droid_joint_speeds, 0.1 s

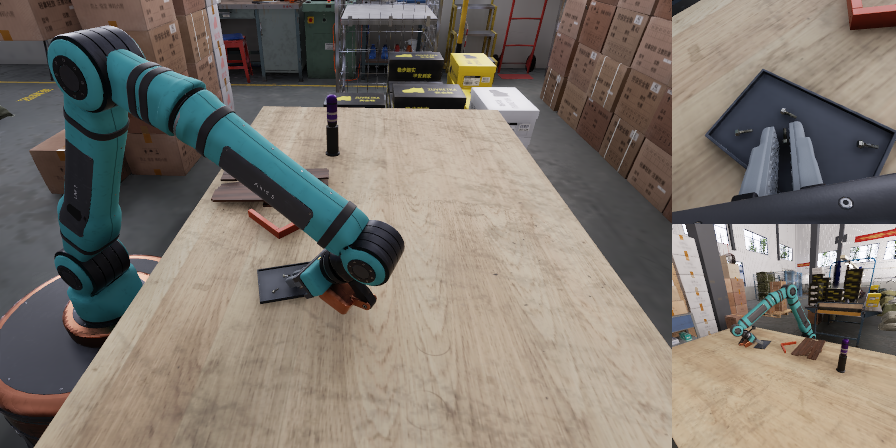R joints 32 24 96 8 109 8, 595 -300 18, -57 51 -64, 66 75 0, 12. Base. Camera 601 -898 572, 10 81 -58, 99 -14 -1

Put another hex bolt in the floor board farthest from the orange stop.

[0.00, 0.00, 0.00, 0.00, 0.00, 0.00, 0.89, 0.000, 0.000, 0.00]
